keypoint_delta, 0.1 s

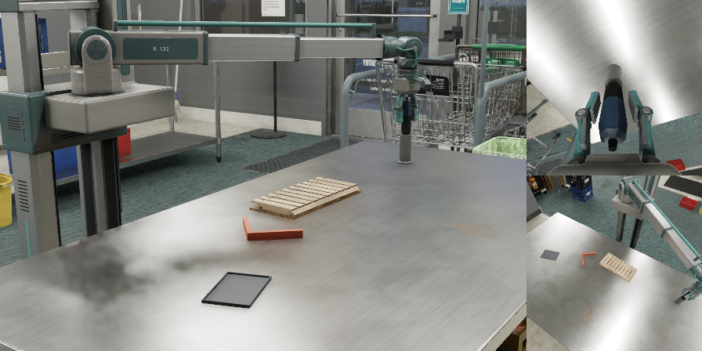R 467 424 2403, 0 100 0, -86 0 -51, 46. Base. Camera 578, 0 25 97, 100 1 0

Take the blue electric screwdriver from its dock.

R500500500477500487522500513
